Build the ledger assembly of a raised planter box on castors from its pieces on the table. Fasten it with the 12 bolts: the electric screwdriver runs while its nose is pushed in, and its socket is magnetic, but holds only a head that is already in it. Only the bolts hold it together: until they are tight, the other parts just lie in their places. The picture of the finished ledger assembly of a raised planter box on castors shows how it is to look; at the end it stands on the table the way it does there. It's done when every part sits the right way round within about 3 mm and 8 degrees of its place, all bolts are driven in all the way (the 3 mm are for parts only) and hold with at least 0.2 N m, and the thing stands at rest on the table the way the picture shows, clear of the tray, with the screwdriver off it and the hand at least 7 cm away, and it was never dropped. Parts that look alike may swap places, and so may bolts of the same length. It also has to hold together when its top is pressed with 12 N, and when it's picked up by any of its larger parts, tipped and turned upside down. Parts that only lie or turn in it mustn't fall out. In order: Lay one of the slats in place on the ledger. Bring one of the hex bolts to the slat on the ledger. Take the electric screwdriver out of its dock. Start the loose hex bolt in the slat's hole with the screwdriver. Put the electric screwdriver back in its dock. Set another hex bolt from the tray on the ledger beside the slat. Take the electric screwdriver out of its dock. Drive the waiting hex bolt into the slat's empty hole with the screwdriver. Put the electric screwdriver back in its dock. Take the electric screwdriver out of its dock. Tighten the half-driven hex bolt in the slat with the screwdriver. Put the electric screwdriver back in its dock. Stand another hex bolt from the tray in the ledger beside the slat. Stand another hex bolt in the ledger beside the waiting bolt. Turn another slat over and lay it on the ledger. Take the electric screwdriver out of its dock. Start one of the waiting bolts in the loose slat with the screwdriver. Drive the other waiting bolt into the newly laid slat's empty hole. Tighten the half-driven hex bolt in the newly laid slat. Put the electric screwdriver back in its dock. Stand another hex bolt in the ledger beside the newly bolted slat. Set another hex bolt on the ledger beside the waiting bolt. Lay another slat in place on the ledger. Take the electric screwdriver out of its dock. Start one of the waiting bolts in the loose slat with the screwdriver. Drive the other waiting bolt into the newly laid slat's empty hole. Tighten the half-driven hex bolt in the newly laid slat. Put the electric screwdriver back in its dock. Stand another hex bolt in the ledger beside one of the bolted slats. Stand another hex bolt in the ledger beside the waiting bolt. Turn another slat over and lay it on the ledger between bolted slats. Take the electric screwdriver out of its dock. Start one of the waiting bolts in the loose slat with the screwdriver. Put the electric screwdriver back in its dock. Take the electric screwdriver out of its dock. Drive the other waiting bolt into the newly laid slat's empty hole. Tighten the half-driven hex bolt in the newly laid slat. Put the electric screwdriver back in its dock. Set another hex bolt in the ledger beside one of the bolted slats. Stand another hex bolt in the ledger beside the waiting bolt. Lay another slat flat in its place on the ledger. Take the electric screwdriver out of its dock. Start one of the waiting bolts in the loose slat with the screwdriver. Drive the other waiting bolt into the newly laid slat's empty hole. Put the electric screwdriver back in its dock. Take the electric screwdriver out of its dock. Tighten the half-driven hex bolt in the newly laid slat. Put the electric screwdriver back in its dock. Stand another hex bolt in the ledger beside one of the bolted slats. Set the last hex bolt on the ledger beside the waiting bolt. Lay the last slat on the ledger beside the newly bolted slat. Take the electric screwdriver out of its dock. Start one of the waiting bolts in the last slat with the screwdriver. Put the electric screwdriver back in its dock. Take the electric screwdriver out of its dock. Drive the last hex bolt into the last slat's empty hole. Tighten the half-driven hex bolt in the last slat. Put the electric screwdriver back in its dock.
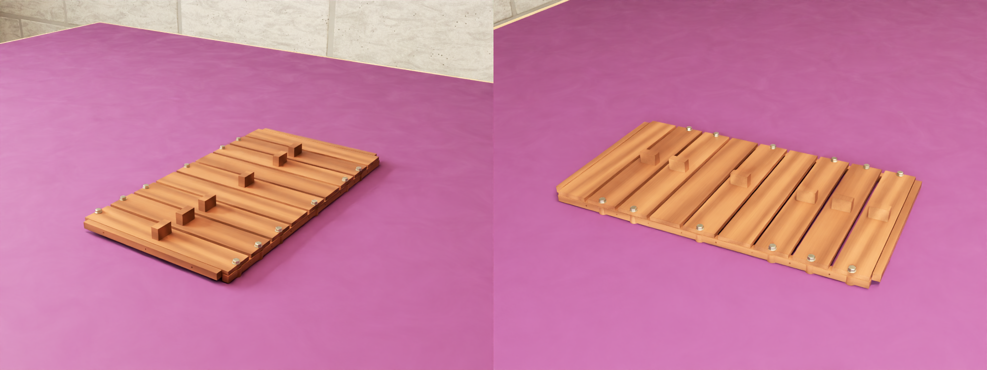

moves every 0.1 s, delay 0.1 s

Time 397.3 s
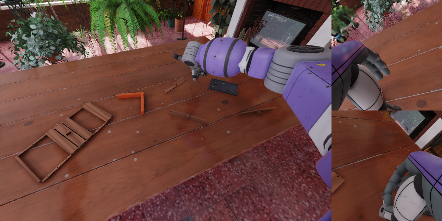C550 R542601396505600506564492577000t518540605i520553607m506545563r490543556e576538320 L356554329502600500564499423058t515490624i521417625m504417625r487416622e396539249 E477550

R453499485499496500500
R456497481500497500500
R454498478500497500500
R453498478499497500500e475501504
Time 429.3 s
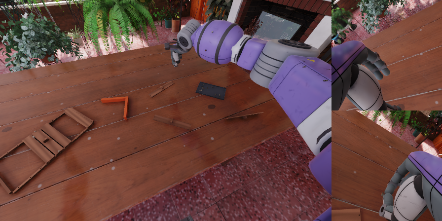C550 R514587408498600507479493598000t518541605i519554607m506545563r490543556e567536323 L356554329502600500564499423058t515490624i521417625m504417625r487416622e396539249 E477550

R466499467500519500500
R470503463499518500500
R473507461499516500500i500496498
R476510458499515500500e483505500
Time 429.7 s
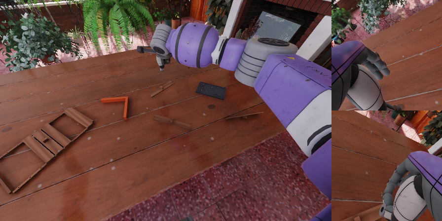C550 R497587395500600507510493599000t518541605i520554607m506545563r490543556e558536325 L356554329502600500564499423058t515490624i521417625m504417625r487416622e396539249 E477550

R479512456499514500500
R479513455499514500500
R479514455498514499500
R479512455498514499500
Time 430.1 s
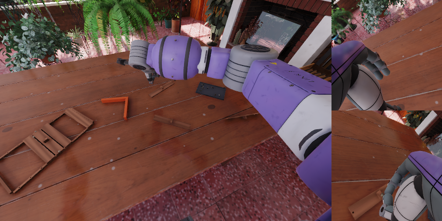C550 R489591379501600508528492596000t518541605i519554607m506545563r490543556e551540324 L356555329502600500564499423058t515490624i521417625m504417625r487416622e396539249 E477550

R482511458498512500500e476510497
R486509467499509500500
R491506479499506499500
R495503489
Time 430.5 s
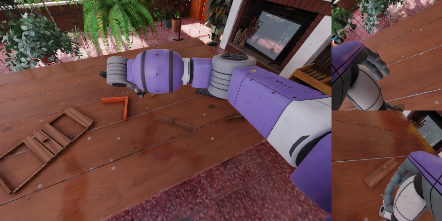C550 R480595360502600507547493588000t518541605i519554607m506545563r490543556e541544323 L356554329502600500564499423058t515490624i521417625m504417625r487416622e396539249 E477550

hold
R500501499499500500500
hold
hold
B500502500
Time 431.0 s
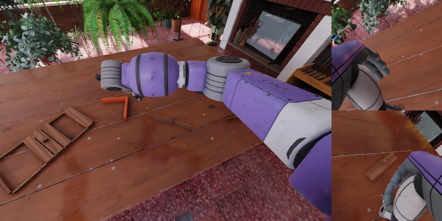C550 R479596357503600506549494587000t518541605i519554607m506545563r490543556e539545322 L356554329502600500564499423058t515490624i521417625m504417625r487416622e396539249 E477550

B500504500
R500500500 B500507500
B500510500
B500514500
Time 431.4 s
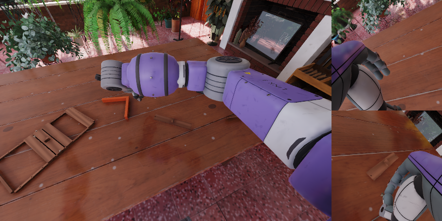C550 R479596357503600505549494587000t518541605i519554607m506545563r490543556e539545322 L356554329502600500564499423058t515490624i521417625m504417625r487416622e396539249 E477550

B500517500
B500519499
B501522499
B501524500
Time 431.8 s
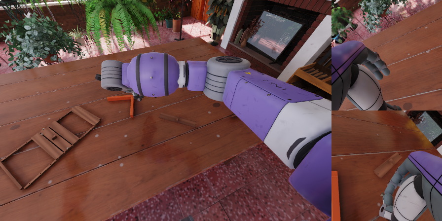C550 R479596357503600505549494587000t518541605i519554607m506545563r490543556e539545322 L356554329502600500564499423058t515490624i521417625m504417625r487416622e396539249 E477550

B500527500
Ri501497499 B500529499
B500531499
B501533500
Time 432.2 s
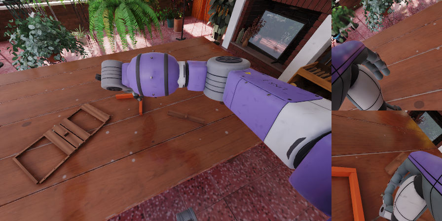C550 R479596357503600505549494587000t518541605i519554607m506545563r490543556e540545322 L356554329502600500564499423058t515490624i521417625m504417625r487416622e396539249 E477550

B501534500
Rt501505497 B501536499
B500537499
B500538499
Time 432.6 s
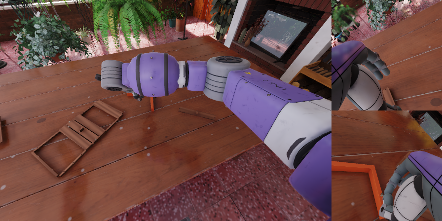C550 R479596357503600505549494587000t518541606i520553608m506545563r490543556e540545322 L356554329502600500564499423058t515490624i521417625m504417625r487416622e396539249 E477550

Ri500496498 B500539500
B501539500
B501540499
B501540499
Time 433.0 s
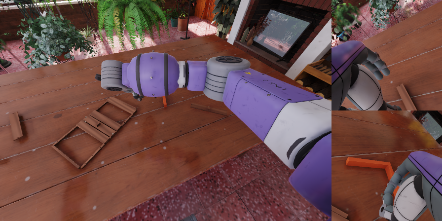C550 R479596357503600505549494587000t518541606i519553608m506545563r490543556e539545322 L356554329502600500564499423058t515490624i521417625m504417625r487416622e396539249 E477550

B500540499
B500539500
B500539500
B501537499
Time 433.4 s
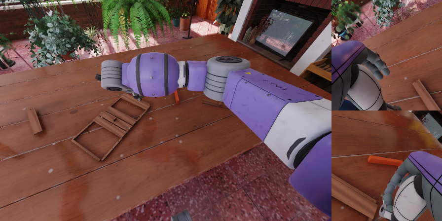C550 R479596357503600505549494587000t518541606i519553608m506545563r490543556e539545322 L356554329502600500564499423058t515490624i521417625m504417625r487416622e396539249 E477550

B501537499
B501536499
B500534500
B500532500
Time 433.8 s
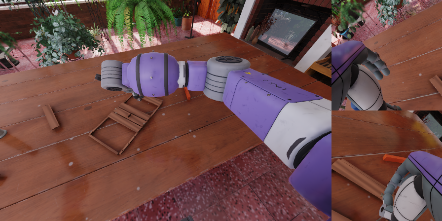C550 R479596357503600505549494587000t518541606i519553608m506545563r490543556e538545321 L356554329502600500564499423058t515490624i521417625m504417625r487416622e394539248 E477550

B500530499
B501528499
B501526500
B500524500
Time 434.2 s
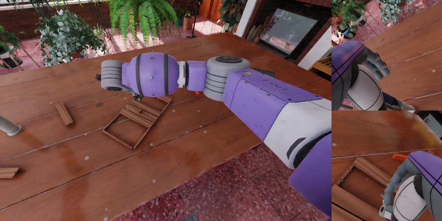C550 R479596357503600505549494587000t518541606i519553608m506545563r490543556e539545322 L356554329502600500564499423058t515490624i521417625m504417625r487416622e396539249 E477550

B500521500
B500518499
B500514500
B500511500
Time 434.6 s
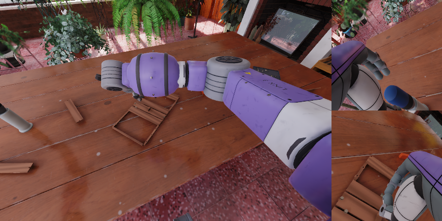C550 R479596357503600505549494587000t518541606i519553608m506545563r490543556e540545322 L356554329502600500564499423058t515490624i521417625m504417625r487416622e396539250 E477550

B500509500
B500506500
B500503500
hold
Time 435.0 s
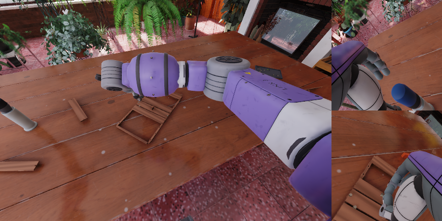C550 R479596357503600505549494587000t518541606i519553608m506545563r490543556e540545322 L356554329502600500564499423058t515490624i521417625m504417625r487416622e396539249 E477550

hold
hold
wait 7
R500499500
R500496499
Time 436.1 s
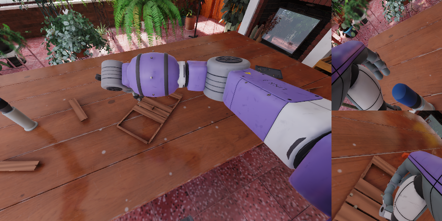C550 R479596357503600505549494587000t518541606i519553608m506545563r490543556e540545322 L356554329502600500564499423058t515490624i521417625m504417625r487416622e396539249 E477550

R499499498
R498515497
R498530496
R497531497
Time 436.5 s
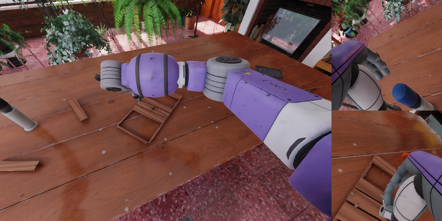C550 R478596357503600505549494587000t518541606i519553608m506545563r490543556e539546322 L356554329502600500564499423058t515490624i521417625m504417625r487416622e396539249 E477550

R497521499
R498511499
hold
hold
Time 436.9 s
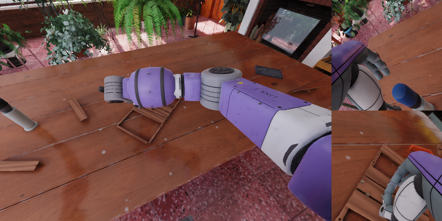C550 R477607355503600505549494587000t518541606i519553608m506545563r490543556e537551320 L356554329502600500564499423058t515490624i521417625m504417625r487416622e396539249 E477550

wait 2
R500501500
R500503500
R500504500
R501505500
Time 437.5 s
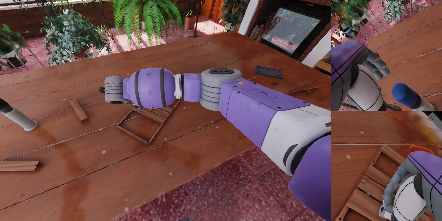C550 R477608355503600505549494587000t518541606i519553608m506545563r490543556e537551320 L356554329502600500564499423058t515490624i521417625m504417625r487416622e396539249 E477550

R501505500
R500505500
R500504500
R500504500
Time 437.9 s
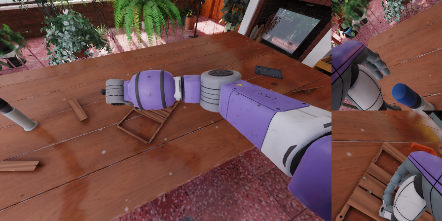C550 R478610355503600505549494587000t518541606i519553608m506545563r490543556e537552319 L356554329502600500564499423058t515490624i521417625m504417625r487416622e396539249 E477550

R500504501
R500505501e500498501
R500504500t501503499i501498499
Rt500501500i500499500
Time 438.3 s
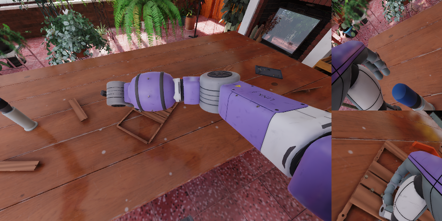C550 R478612355503600505549494587000t518541606i519553608m506545563r490543556e537553319 L356554329502600500564499423058t515490624i521417625m504417625r487416622e396539249 E477550

Rt500499500i500501500
Rt500498500i500502500
Rt500497500i500503500
Rt500497500i499503500m500499504r500499503
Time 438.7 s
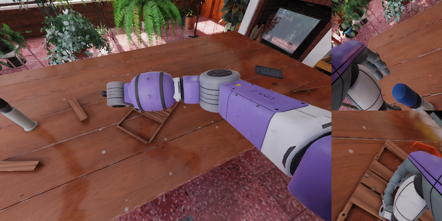C550 R478612355503600505549494587000t518541606i519554608m506545563r490543556e537552319 L356554329502600500564499423058t515490624i521417625m504417625r487416622e396539249 E477550

Rm500499506r500498506
Rt500498500m500500506r500497507
Rm500501504r500499506
Rm500501503r500500504
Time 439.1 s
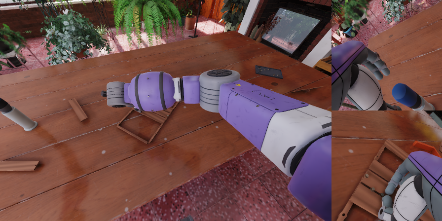C550 R478612355503600505549494587000t518537606i518557608m506544568r490540561e537552319 L356554329502600500564499423058t515490624i521417625m504417625r487416622e396539249 E477550

R500501500m500500502
Rm500500502
R500502500m500500502r500500501
R500503500
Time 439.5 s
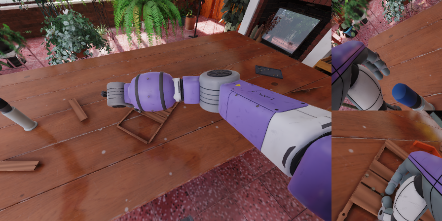C550 R478613355503600505549494587000t518536606i518557608m507545571r490540565e537552319 L356554329502600500564499423058t515490624i521417625m504417625r487416622e396539249 E477550

R500503500m500500502
hold
R500500500t500500501m500499501
hold
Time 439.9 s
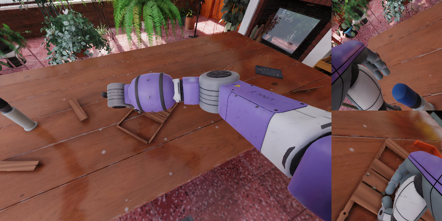C550 R478613355503600505549494587000t518536606i518557608m507545573r490540566e537553319 L356554329502600500564499423058t515490624i521417625m504417625r487416622e396539249 E477550

Rm500499501
hold
Rt499499501
hold
hold
R501500501
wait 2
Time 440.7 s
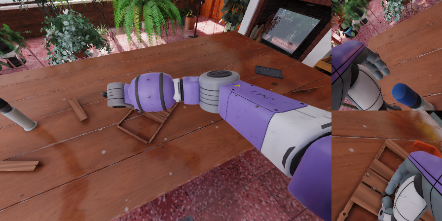C550 R478613355503600505549494587000t517536607i518557608m507543574r490540566e537553319 L356554329502600500564499423058t515490624i521417625m504417625r487416622e396539249 E477550

hold
R501500502
R502500503
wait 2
R498500498t501500499
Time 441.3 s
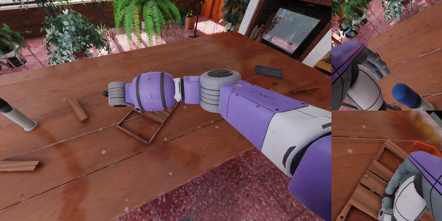C550 R478613356503600505549494587000t517536607i518557608m507543574r490540566e537552319 L356554329502600500564499423058t515490624i521417625m504417625r487416622e396539249 E477550

R497501495
hold
R499500498
R501499501
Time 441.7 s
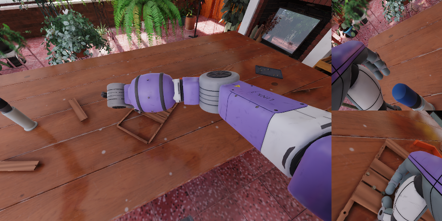C550 R478613355503600505549494587000t518536606i518557608m507543574r490540566e537553319 L356554329502600500564499423058t515490624i521417625m504417625r487416622e396539249 E477550

R502499504
R502500504
hold
R500500499
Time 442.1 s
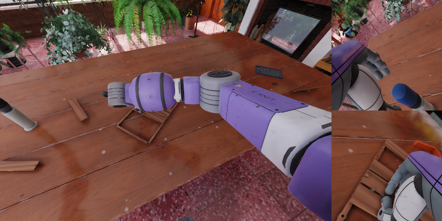C550 R478613356503600505549494587000t518536606i518557608m507543574r490540566e537553319 L356554329502600500564499423058t515490624i521417625m504417625r487416622e396539249 E477550

R499500498t500499500i500502500
R499496499
R500492499t500498500i500502500
R502488499
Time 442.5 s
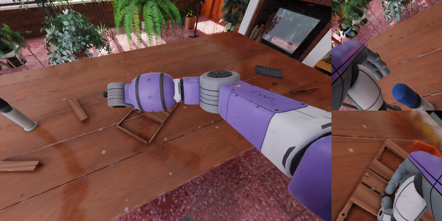C550 R478613355503600505549494587001t518535606i518559608m507543574r490540566e537553319 L356554329502600500564499423058t515490624i521417625m504417625r487416622e396539249 E477550

R505488498t500498500i500502500
R506488497
R506489497
R505492498
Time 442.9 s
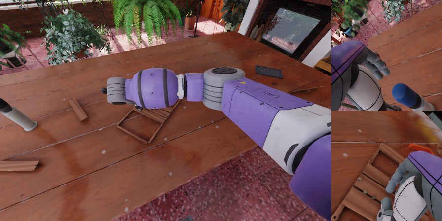C550 R479608355503600505549494587003t518534606i518561608m507543574r490540566e540551320 L356554329502600500564499423058t515490624i521417625m504417625r487416622e396539249 E477550

R502497499
hold
hold
hold
hold
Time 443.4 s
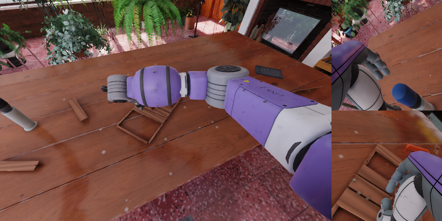C550 R481605354503600505549494587004t518533606i518561608m507543574r490540566e541550321 L356554329502600500564499423058t515490624i521417625m504417625r487416622e396539249 E477550

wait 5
R500494500
R501486500
R501481500e503489504
R500481500
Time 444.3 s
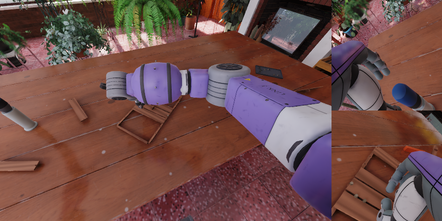C550 R481603354503600505549494587004t518533606i518561608m507543574r490540566e542549321 L356554329502600500564499423058t515490624i521417625m504417625r487416622e396539249 E477550

R500486500
hold
hold
R500500500
